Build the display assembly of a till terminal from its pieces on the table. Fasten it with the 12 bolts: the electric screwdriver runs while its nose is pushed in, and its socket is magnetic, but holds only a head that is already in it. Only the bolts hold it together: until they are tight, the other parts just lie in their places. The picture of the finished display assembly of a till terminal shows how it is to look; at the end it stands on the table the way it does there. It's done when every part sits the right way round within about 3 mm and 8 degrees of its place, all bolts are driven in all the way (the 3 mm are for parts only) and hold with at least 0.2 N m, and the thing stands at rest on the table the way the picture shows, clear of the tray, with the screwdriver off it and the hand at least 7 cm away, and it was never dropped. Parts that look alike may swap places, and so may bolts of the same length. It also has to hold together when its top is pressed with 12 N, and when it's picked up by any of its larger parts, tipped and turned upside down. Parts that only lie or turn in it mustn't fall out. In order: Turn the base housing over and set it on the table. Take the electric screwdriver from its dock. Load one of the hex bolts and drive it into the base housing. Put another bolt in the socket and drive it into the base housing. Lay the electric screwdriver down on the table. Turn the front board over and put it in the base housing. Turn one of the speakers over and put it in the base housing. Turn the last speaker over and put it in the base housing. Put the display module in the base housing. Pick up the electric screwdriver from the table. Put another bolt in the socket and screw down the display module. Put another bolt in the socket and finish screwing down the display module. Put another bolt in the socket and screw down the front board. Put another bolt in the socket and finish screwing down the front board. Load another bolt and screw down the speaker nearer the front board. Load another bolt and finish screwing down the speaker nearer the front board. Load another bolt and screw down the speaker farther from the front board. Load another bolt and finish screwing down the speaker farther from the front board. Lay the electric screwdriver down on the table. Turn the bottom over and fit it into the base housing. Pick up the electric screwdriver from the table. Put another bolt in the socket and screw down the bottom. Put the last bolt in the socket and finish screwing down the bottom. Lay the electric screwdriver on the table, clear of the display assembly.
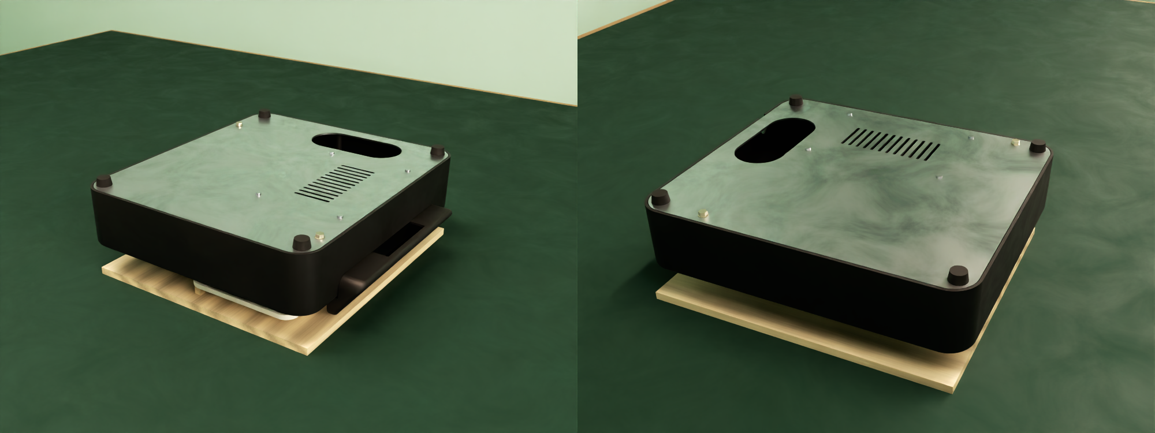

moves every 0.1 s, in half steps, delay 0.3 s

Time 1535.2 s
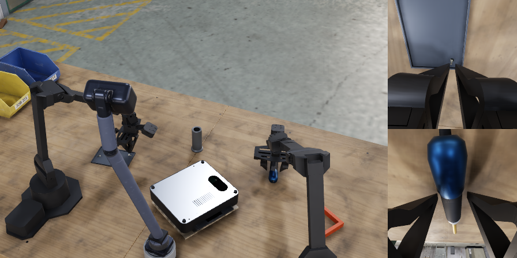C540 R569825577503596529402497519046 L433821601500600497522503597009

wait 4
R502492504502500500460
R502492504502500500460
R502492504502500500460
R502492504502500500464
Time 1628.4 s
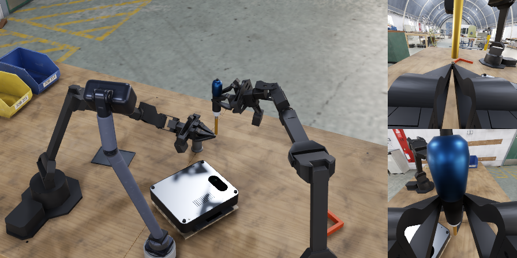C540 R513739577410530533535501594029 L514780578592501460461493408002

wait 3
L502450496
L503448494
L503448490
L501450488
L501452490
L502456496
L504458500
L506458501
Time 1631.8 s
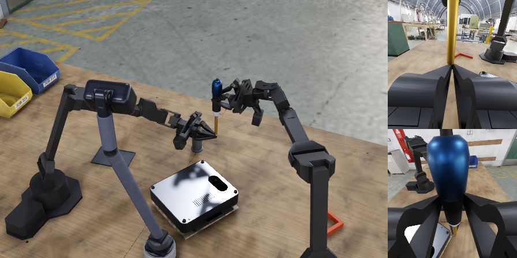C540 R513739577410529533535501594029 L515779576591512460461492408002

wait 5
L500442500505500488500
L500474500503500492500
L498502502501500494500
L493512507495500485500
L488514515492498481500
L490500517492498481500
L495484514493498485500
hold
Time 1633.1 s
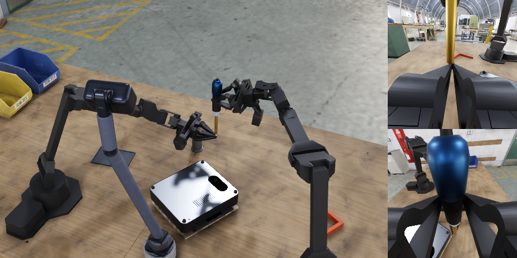C540 R513739577410529533535501594029 L514780576591510460461494408002

L500484502497500494500
hold
hold
hold
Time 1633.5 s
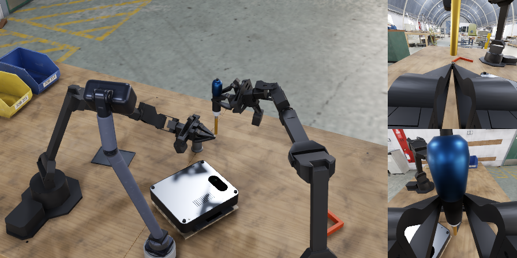C540 R513739577410529533535501594029 L513781578592502461461494408002

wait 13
L500488500
L502488496
L504484496
L508478499
L510474499
L510474497
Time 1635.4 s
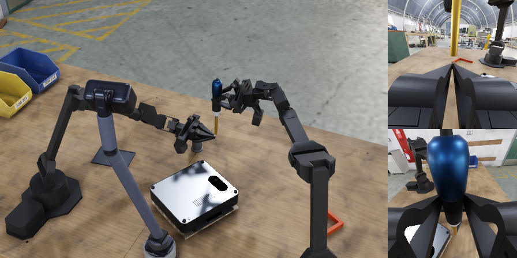C540 R513739577410529533535501594029 L513781578592501461461493408002

L509476495
hold
L506476497
L506476499
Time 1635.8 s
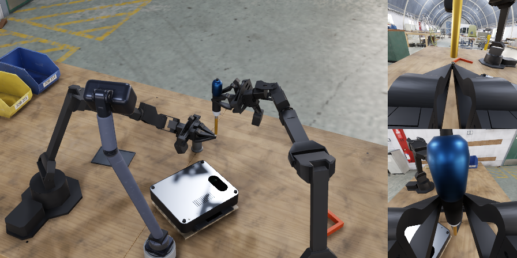C540 R513739577410529533535501594029 L514781577592502461461492408002

L510472501
L514466503502500496500
L512458503504500500500
L500454500506500505500
L491446493508500505500
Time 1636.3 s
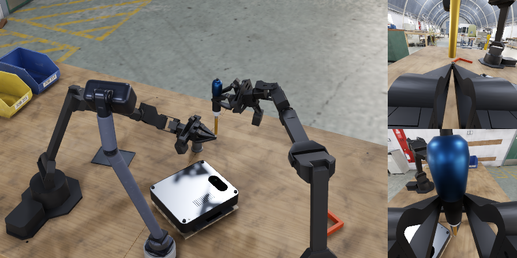C540 R513739577410529533535501594029 L514781577592502460461492408002

L487430489510500503500
L487428487510500501500
L491440487508500499500
hold
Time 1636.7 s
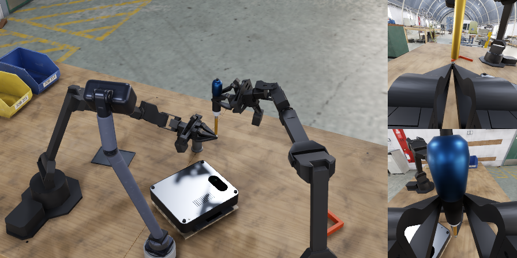C540 R513739577410529533535501594029 L515780577592507460461490408002

hold
hold
hold
hold
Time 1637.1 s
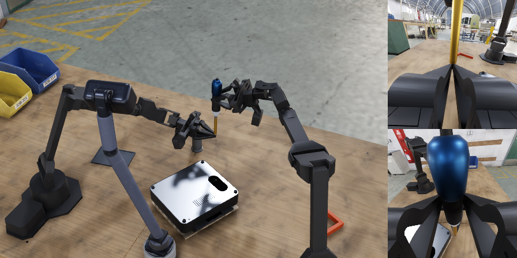C540 R513738577410529533535501594029 L514779576591513461462490408002

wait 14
R505468486 L500440496
R508476485 L504438502
R510488483
R511498487 L502438504
R511502491 L504444504
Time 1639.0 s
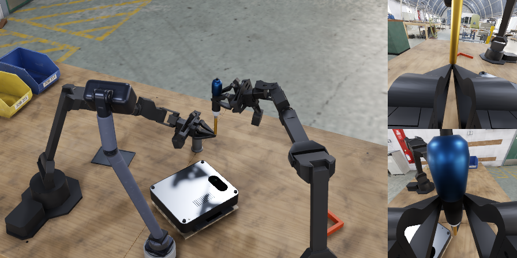C540 R513738577410529533535501594029 L514778576591514461462491408002

R509500495 L504448502
R504490498 L504456500
R498480500 L502464500
R496472500 L502468500
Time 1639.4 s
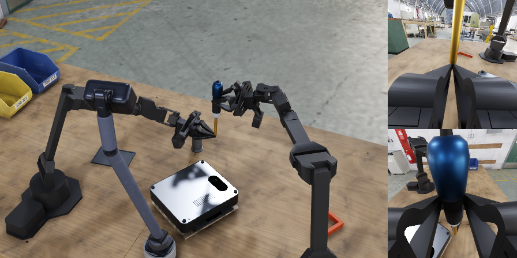C540 R513739575409527533534498594029 L514779576591515460461491408002

R494470499502500498500 L504474502
R496472500 L503480506
R496472498 L501486506
R496470498 L501488508
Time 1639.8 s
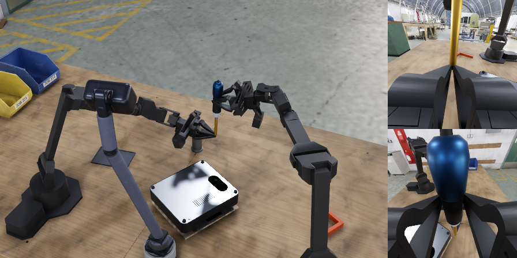C540 R513738575410527534535499594029 L514778576591513461461493408002

L501486508
R498468496
hold
hold
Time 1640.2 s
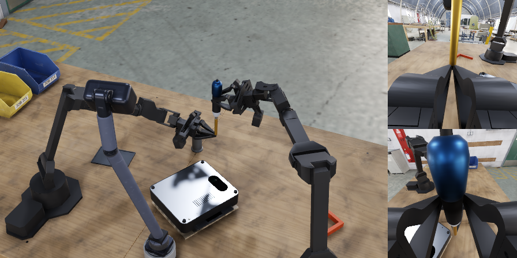C540 R513738575410529533535500594029 L514778576591511461461493408002

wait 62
L501484506500500496514
R501470494 L502484504500500496509
L502484502
hold
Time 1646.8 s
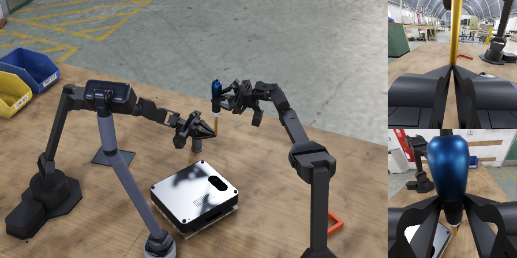C540 R513738576410529533534499594029 L514778576591511460461493408002

R495466489 L494480501502500496500
R488454479508500505500 L478474504503500494500
R473458469510500505500 L460474500504504498500
R452474461 L449474489505510511500
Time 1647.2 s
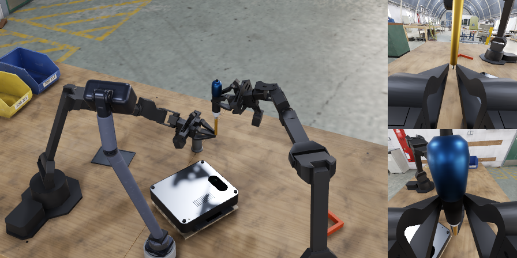C540 R513738576410529533534499594029 L514778577591511461461493408011

R434488453510500505500 L445476468508518525500
R421506448504502504500 L446488442510526543500
R421526452502502504500 L440502419516530556500
R422552460502500504500 L430514400523528567500
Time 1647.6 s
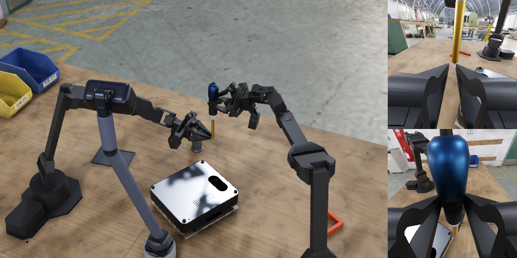C540 R509741574411530533535500594029 L509780576589516458459490409011

R435560471 L427516388535522566500
R456552481 L426512376544514561500
R482536498 L427520384551506551489
R509522515 L433518393550502537500
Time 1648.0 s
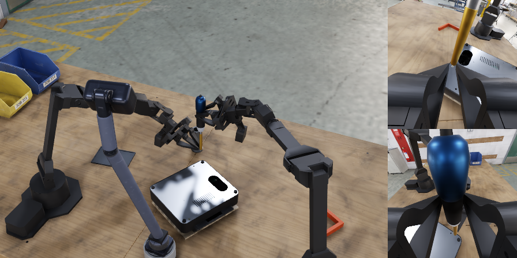C540 R498751569411531534536502593029 L498788568571549449455476414011

R527508527 L444516402544502527500
L459520405536510518500
L474528397527524511500
L487536396
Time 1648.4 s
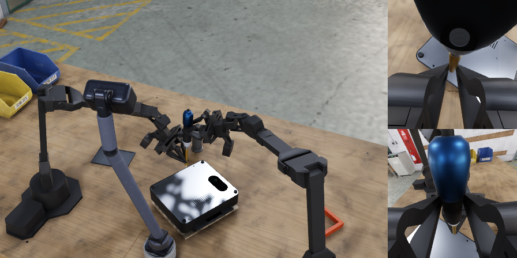C540 R488759562409529528532508595029 L486795559552579468469483406010

L493538395
R553470552 L494532397
hold
hold
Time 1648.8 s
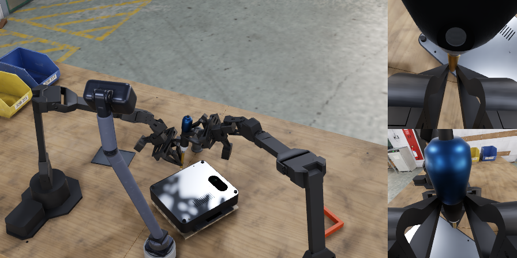C540 R487763561409531526529505596029 L483799559549585481480490403010

hold
hold
hold
hold
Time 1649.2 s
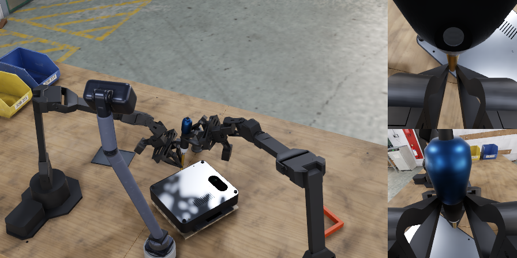C540 R487764561409532526529506596029 L483800559549585482479491403010

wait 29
R562434559521518506500 L492512403
R574408566527520507500 L492506405
R589388577533524507500 L492504405
R605376591537528508500
R615374598538530506500
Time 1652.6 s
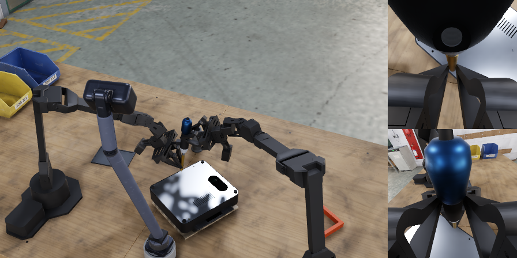C540 R487765561409532526529507595029 L483801558549585482479491403010

R620380601534532505500
R618402601530532505500
R605440591
R573470558
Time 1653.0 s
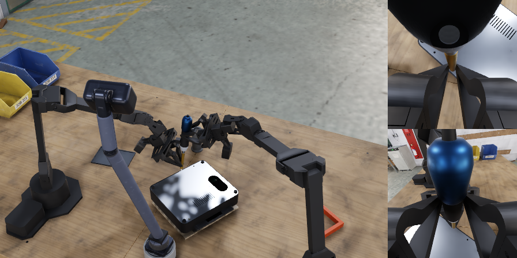C540 R487762562409532527530506595030 L483799559550585482477493403011

R511478507
R483474486502496502500 L506484505500498496500
hold
hold
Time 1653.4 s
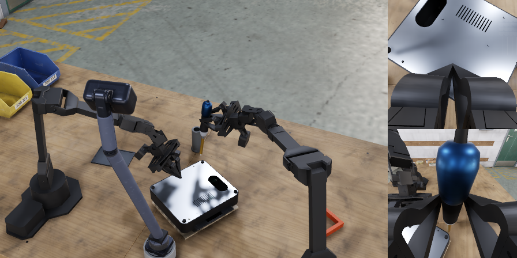C540 R504759576414529543543495590031 L482802546544586476462494408000

R502464500506500503500
hold
hold
hold
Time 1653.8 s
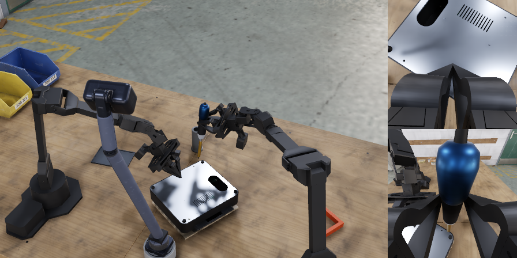C540 R502760574414531540541496591031 L482802546544587477463494407000

hold
hold
hold
hold
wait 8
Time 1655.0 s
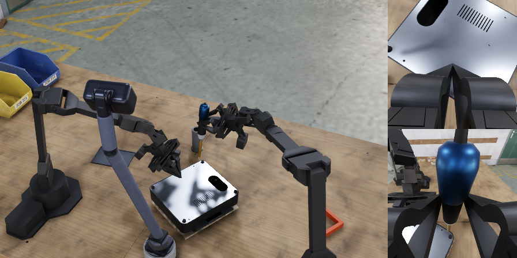C540 R502760574414531540541497591031 L482802546544587477463494407000

hold
hold
hold
hold
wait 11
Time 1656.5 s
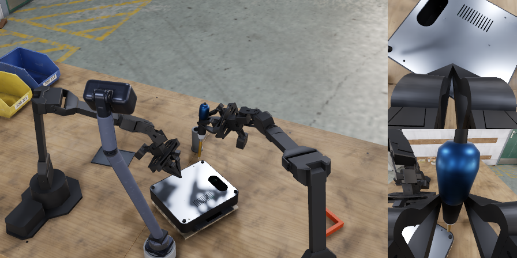C540 R502760574414531540541497591031 L482802546544587477463494407000

hold
hold
hold
hold
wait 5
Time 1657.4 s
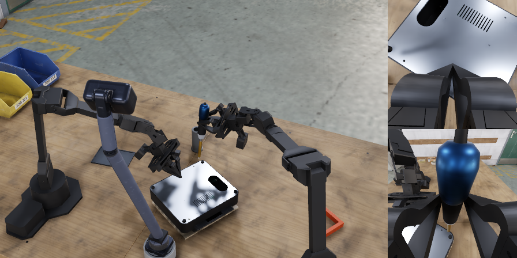C540 R502760574414531540541497591031 L482802546544587477463494407000

hold
hold
hold
hold
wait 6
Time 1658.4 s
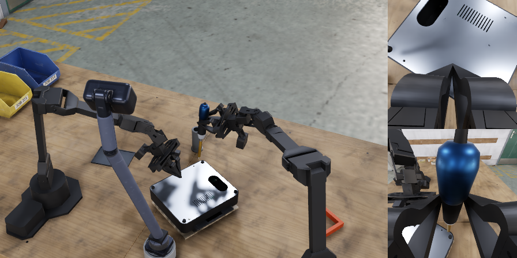C540 R502760574414531540541497591031 L482802546544587477463494407000

hold
hold
hold
hold
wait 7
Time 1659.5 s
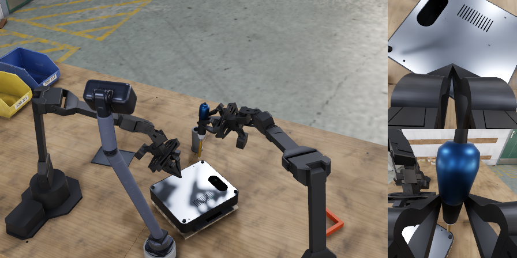C540 R502760574414531540541496591031 L482802546544587477463494407000

hold
hold
hold
hold
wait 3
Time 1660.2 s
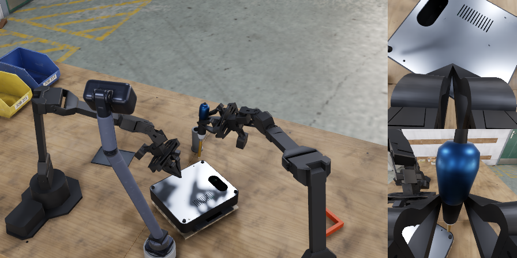C540 R502760574414531540541496591031 L482802546544587477463494407000

hold
hold
hold
hold
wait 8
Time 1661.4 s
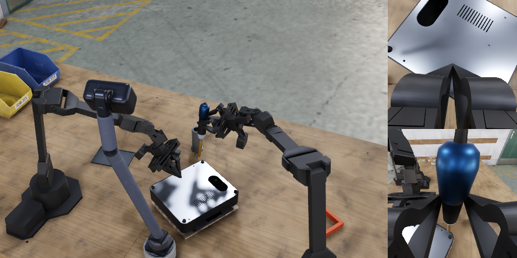C540 R502760574414531540541496591031 L482802546544587477463494407000

hold
hold
hold
hold
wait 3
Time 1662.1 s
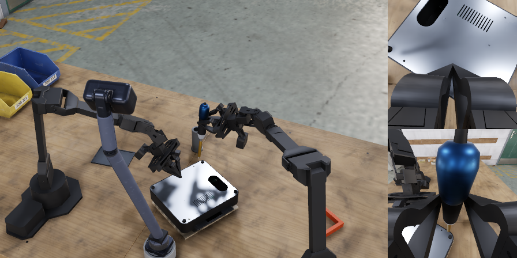C540 R502760574414531540541496591031 L482802546544587477463494407000

hold
hold
hold
hold
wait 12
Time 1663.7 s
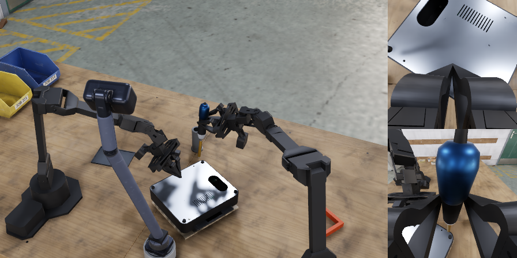C540 R502760574414531540541496591031 L482802546544587477463494407000

hold
hold
hold
hold
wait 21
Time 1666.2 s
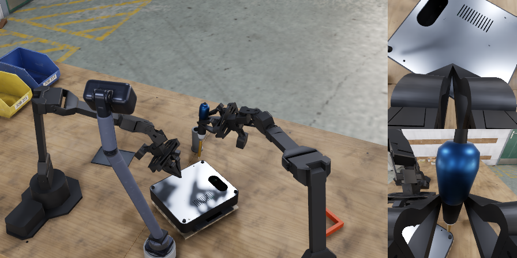C540 R502760574414531540541496591031 L482802546544587477463494407000

hold
hold
hold
hold
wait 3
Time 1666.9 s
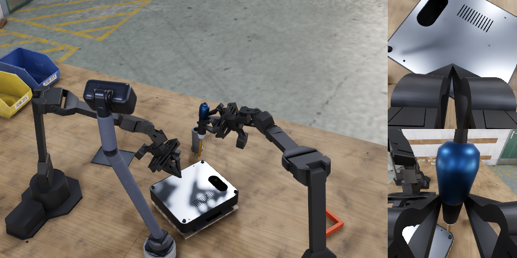C540 R502760574414531540541496591031 L482802546544587477463494407000

hold
hold
hold
hold
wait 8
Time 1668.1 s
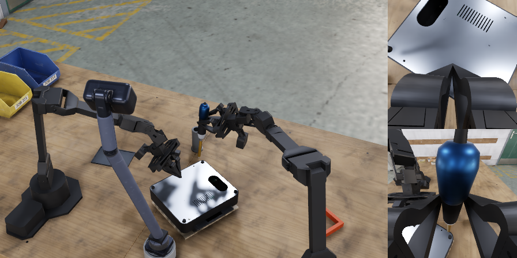C540 R502760574414531540541496591031 L482802546544587477463494407000

hold
hold
hold
hold
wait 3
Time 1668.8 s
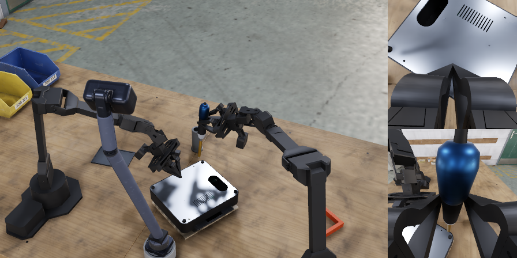C540 R502760574414531540541496591031 L482802546544587477463494407000

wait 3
R502452500
R502420496510500505500
R505398494516498504500
R511402493525494494500
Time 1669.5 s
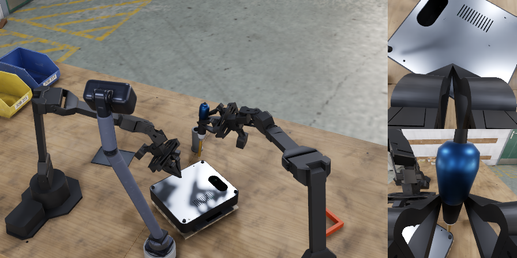C540 R502760574414531540541496591031 L482802546544587477463494407000

R521430494532488483500
R530474499539482468500
R540514502547476453500
R550542503554470439500
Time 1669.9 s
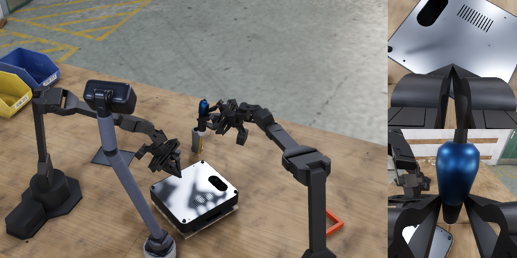C540 R502756575414532540540495591031 L482802546544587477463494407000

R556562502557464429500
R562572500560458426500
R566576501558452424500
R568580501554446421500
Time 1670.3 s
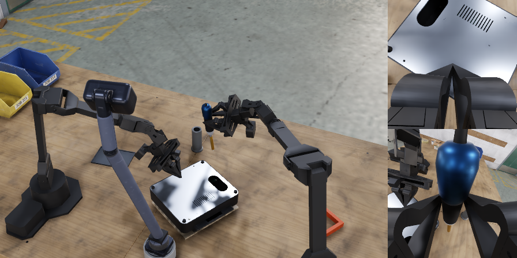C540 R507760574418545537523467592031 L482802546544587477463494407000

R566578503552442421500
R564574501550438423500
R562572500548434422500
R560572500544430424500
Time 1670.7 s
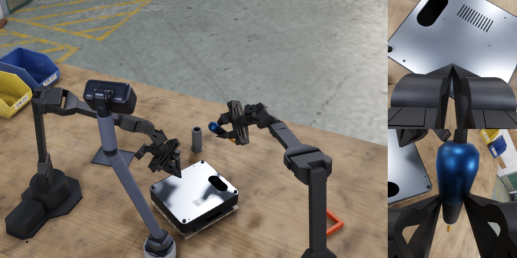C540 R517775574434567534478439576031 L482802546544587477463494407000

R558572500540428426500
R558570500536426427500
R556564502531430431500
R552556503526438440500
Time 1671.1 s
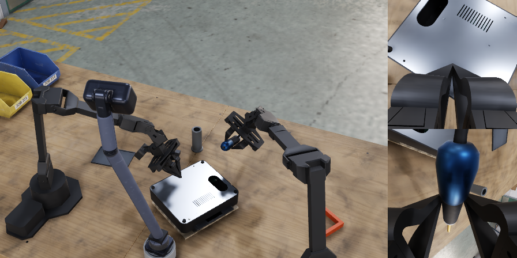C540 R528790574455583533428445542031 L482802546544587477463494407000

R542550504521448450500
R530548505518460462500
R517550508513472473500
R507554509510484485500
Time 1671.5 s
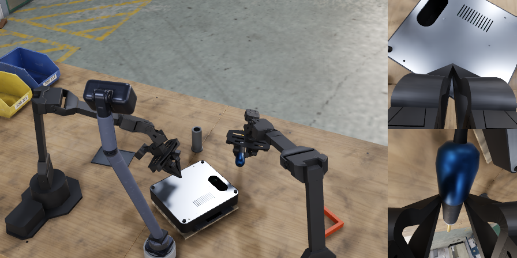C540 R537803573477592533403476499031 L482802546544587477463494407000

R501552508
R499540508
R497524510
hold
